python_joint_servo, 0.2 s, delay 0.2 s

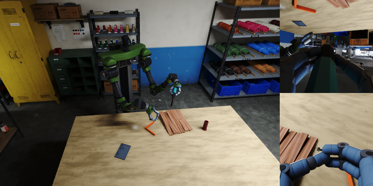R joints -2 25 107 48 -85 90, 705 -99 931, 71 16 -69, 9 -99 -14, 0, tips 0 -3 128, 12 3 130, -12 3 130. L joints 19 18 130 35 -78 -126, 602 206 1038, 49 -78 -39, 85 52 5, 18, tips 0 18 145, 12 -17 146, -12 -17 146. Torso joints 458. Base. Camera 1522 -848 2000, -68 47 -57, 57 82 -1
right.servo_j([-0.032, 0.429, 1.876, 0.841, -1.481, 1.566])
right.gripper.move(0.000)
right.move_thumb(0.000, -0.003, 0.128)
right.move_index(0.012, 0.003, 0.130)
right.move_middle(-0.012, 0.003, 0.130)
left.servo_j([0.338, 0.308, 2.263, 0.603, -1.360, -2.201])
left.gripper.move(0.018)
left.move_thumb(0.000, 0.018, 0.145)
left.move_index(0.012, -0.017, 0.146)
left.move_middle(-0.012, -0.017, 0.146)
torso.move(0.458)
base.move(0.000, 0.000, 0.000)

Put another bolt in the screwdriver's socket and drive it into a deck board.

right.servo_j([-0.131, 0.479, 1.802, 1.012, -1.554, 1.240])
right.move_thumb(0.000, 0.001, 0.126)
right.move_index(0.012, -0.001, 0.128)
right.move_middle(-0.012, 0.000, 0.128)
left.servo_j([0.287, 0.384, 2.279, 0.549, -1.448, -2.151])
left.gripper.move(0.004)
left.move_thumb(0.000, -0.004, 0.135)
left.move_index(0.012, 0.004, 0.137)
left.move_middle(-0.012, 0.004, 0.136)
